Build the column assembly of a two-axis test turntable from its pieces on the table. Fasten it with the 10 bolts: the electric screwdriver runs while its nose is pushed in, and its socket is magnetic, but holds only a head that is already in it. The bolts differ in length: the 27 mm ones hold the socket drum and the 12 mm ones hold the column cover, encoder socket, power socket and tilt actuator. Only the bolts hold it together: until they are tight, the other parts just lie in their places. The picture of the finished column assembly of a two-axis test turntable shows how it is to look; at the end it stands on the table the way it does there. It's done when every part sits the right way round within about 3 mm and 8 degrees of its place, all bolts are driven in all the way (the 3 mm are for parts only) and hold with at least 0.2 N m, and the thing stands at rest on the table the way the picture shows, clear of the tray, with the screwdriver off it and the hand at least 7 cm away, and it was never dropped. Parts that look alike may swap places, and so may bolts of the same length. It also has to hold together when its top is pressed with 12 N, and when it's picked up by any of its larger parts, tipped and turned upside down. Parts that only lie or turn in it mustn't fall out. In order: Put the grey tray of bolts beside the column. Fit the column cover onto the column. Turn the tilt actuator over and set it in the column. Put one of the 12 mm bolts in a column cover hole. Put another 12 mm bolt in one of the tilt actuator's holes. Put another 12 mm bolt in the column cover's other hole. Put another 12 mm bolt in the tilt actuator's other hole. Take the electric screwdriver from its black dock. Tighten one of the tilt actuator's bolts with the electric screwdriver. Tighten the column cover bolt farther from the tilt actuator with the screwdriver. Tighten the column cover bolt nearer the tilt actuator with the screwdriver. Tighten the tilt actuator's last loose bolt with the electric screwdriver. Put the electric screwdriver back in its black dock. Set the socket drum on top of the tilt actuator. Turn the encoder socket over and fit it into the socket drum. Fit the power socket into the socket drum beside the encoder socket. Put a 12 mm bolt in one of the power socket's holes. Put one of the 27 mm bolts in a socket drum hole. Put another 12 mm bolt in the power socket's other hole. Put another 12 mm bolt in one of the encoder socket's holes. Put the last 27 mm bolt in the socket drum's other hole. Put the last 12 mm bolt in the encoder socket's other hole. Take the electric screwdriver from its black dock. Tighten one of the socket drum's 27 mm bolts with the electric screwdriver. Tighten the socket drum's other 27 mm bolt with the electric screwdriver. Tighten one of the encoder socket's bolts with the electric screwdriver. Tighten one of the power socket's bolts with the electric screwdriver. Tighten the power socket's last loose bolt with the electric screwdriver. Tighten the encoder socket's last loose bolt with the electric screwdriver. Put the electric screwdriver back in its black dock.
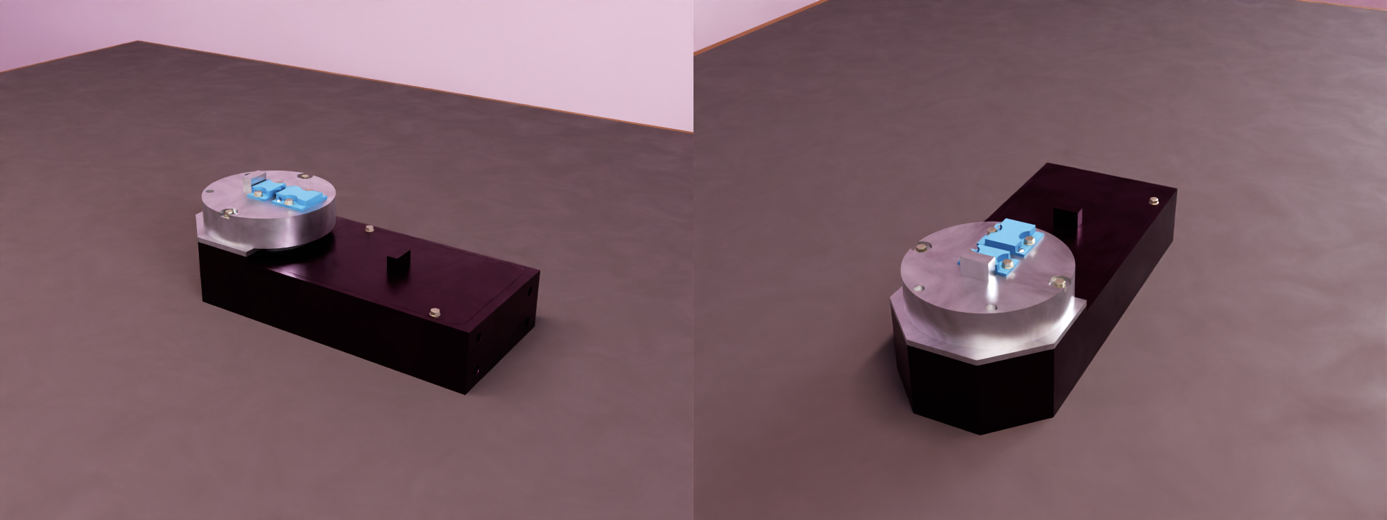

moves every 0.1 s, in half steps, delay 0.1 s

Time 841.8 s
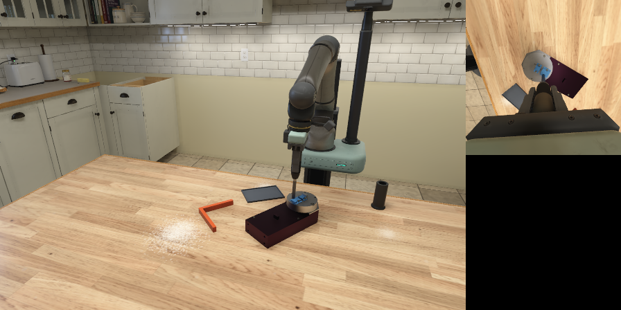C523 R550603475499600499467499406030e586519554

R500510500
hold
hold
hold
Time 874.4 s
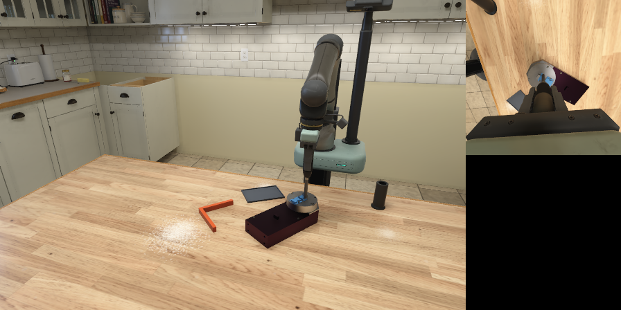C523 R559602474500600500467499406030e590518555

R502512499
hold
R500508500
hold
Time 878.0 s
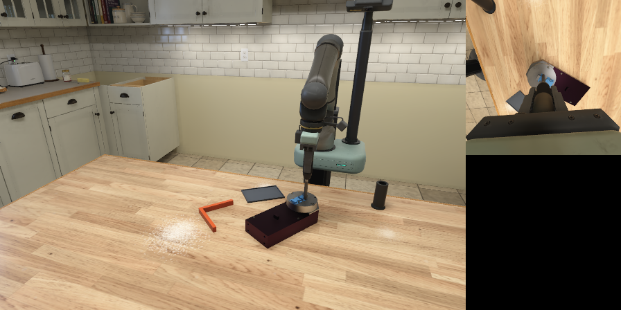C523 R559603474500600500467500406030e590518554

hold
R500508500
hold
hold
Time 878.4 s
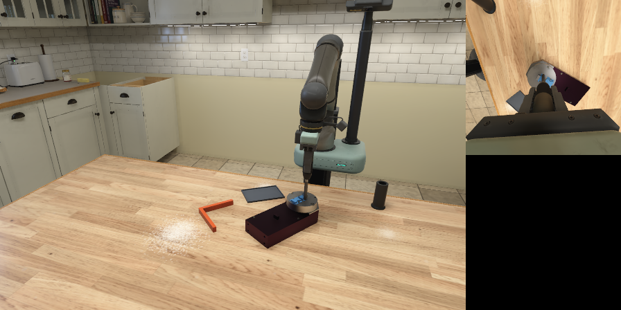C523 R559604474500600500467500406030e590519554

hold
R502508499
hold
hold
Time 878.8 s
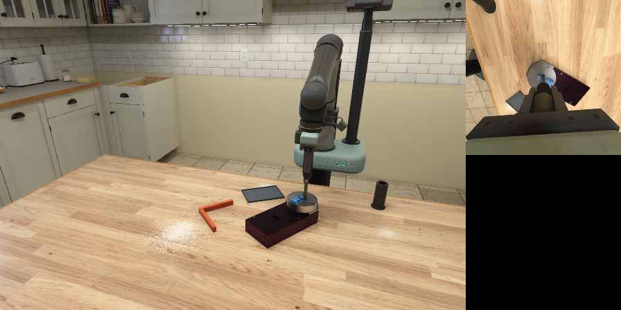C523 R559604474500600500468500405030e590518554

hold
hold
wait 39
R500506500
R500504500
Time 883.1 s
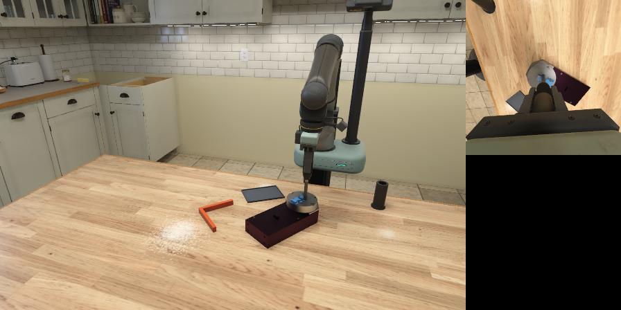C523 R559603474500600500467500406030e590518554

R500498500
R500492500
R503486501
R508476503
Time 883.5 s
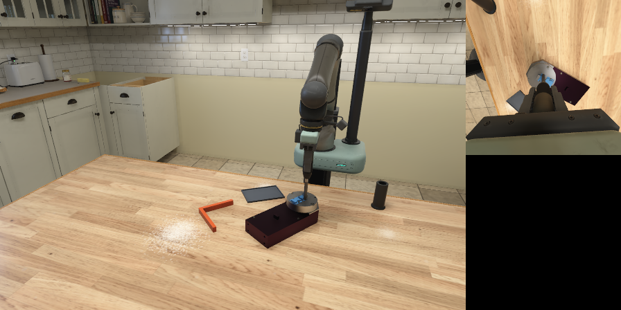C523 R559601474500600500467500406030e590518555

R519468506
R530468507
R549466513
R566468520
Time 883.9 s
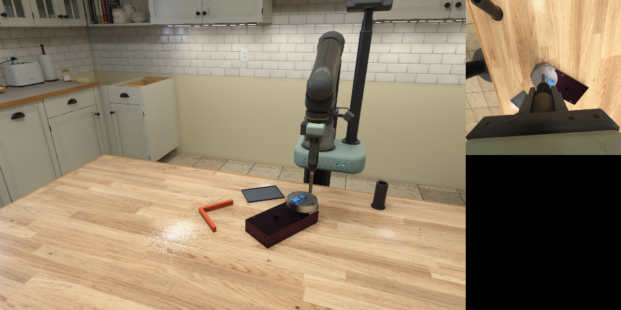C523 R568594477500600500467500406030e593515559

R582468524
R591472525
R597478527
R600484525499500498500
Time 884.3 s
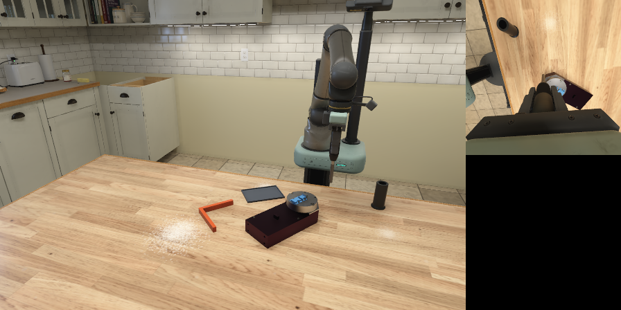C523 R586589482500600500467500406030e601509568

R600488525
R600492525
R599500523
R599508523
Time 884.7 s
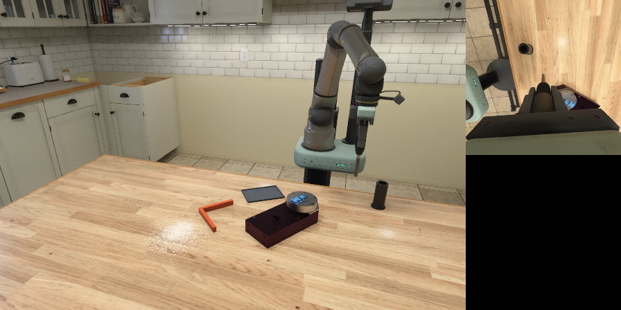C523 R609588487501600499467499406030e606506575

R593516524
R583524523
R565536518
R547546512
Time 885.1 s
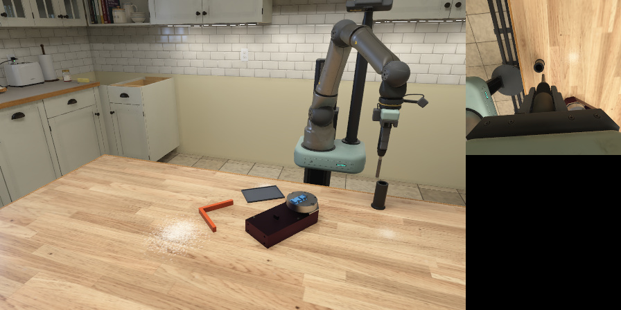C523 R627594492500600499467500406030e610506576

R527552504
R512556501
R503556501
R500552500
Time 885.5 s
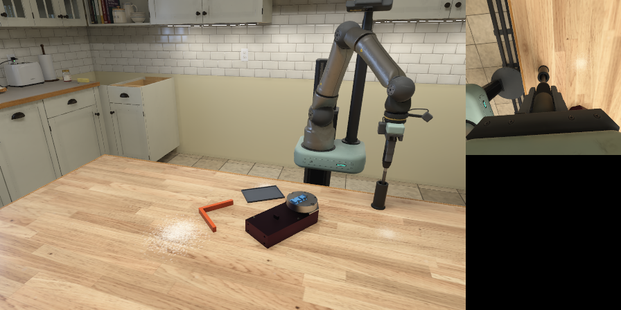C523 R631608493501600500467500406030e612508572

R499546498
R500538500
R500526500
R500516500
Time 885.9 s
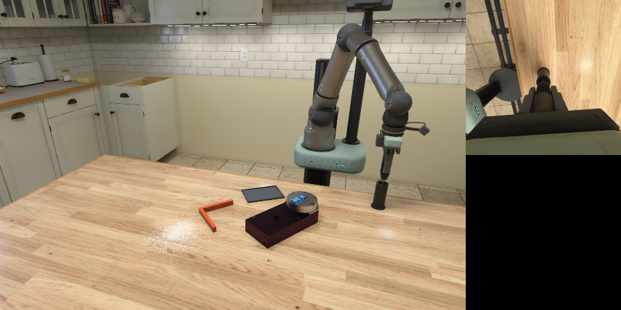C523 R631616493501600499467500406030e613510568

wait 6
R500500500
hold
hold
hold
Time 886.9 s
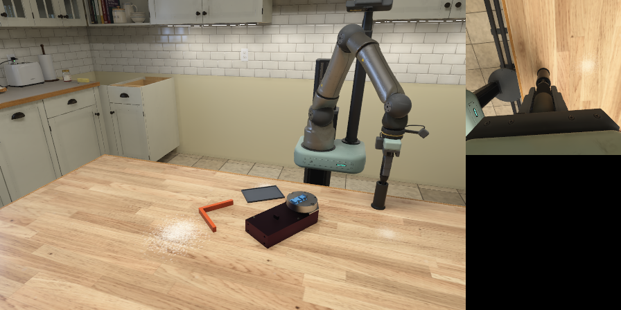C523 R631616493501600499467500406030e613510567

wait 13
R498502501
R498506501
R500508500
R500510500
R500510500
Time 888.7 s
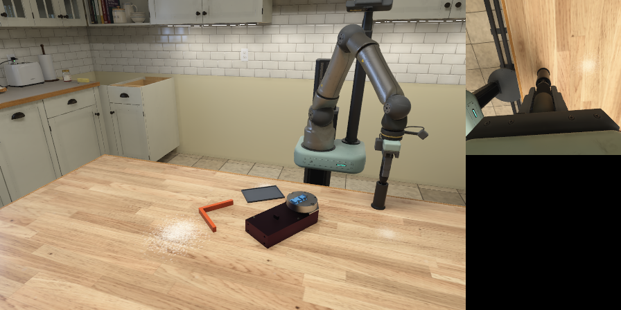C523 R630618493501600499467500406030e613511567

R500508500
R500506500
R500504500
R500504500
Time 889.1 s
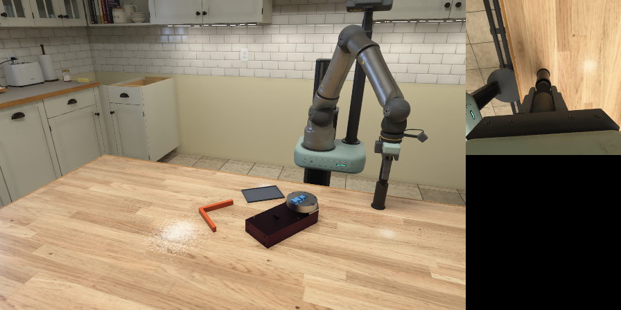C523 R630620493501600499467500406030e614511566

R500504500
hold
hold
hold
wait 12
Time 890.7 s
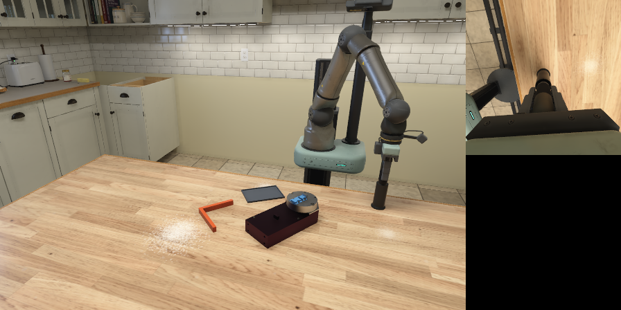C523 R630621493500600500467500406030e614511565

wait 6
R500502500498498501522
hold
R500500500500500500500
hold
R500500500
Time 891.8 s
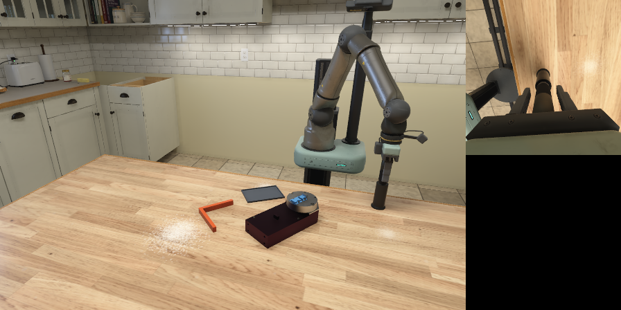C523 R630621493500600499468499405052e614511565

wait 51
R500496500
R500488500
R500476500
R500464500
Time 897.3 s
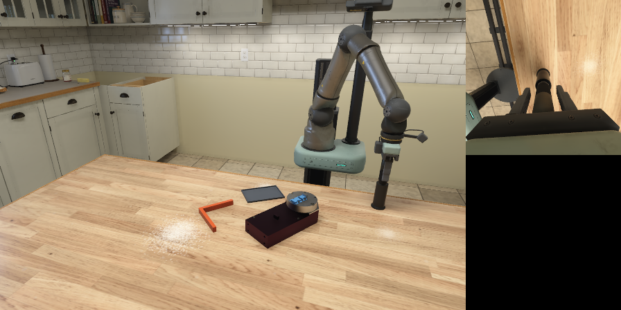C523 R630618493500600499468499405052e614510567

R500450500
R500440500
R500434500
R500434500
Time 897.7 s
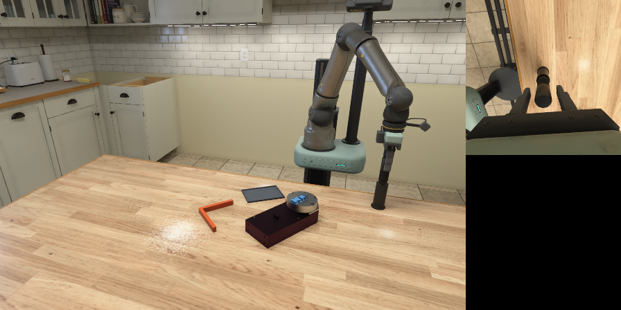C523 R630607493500600499468499405052e612508572

R500442500
R500452500
R500464500
R498478501
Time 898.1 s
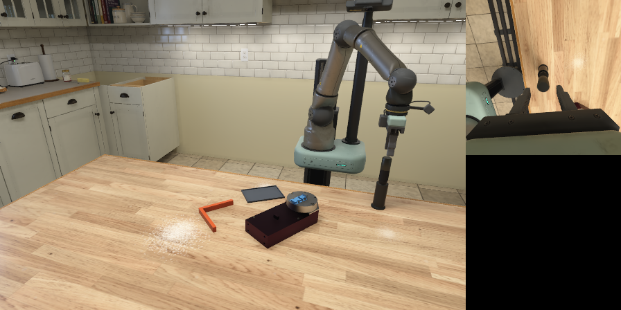C523 R630595493500600499468499405052e611506576

R500488500
hold
hold
hold
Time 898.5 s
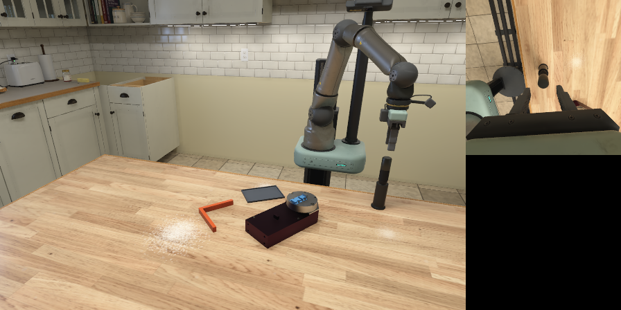C523 R630593493500600499468499405052e611506577

hold
hold
hold
hold
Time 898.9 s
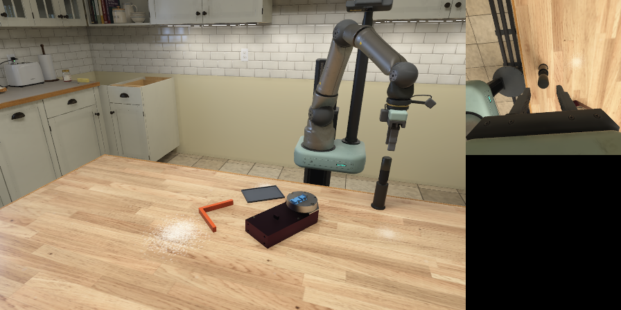C523 R630593493500600499468499405052e611506577

hold
hold
hold
hold
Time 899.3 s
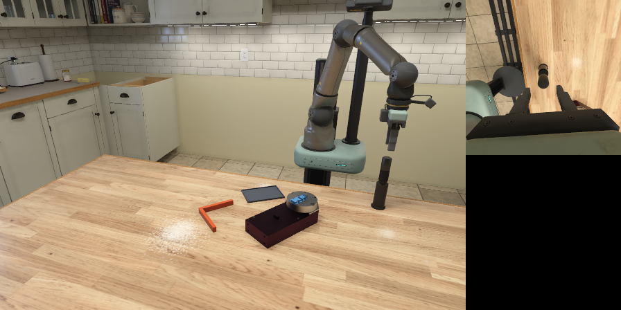C523 R630593493500600499468499405052e611506577

done
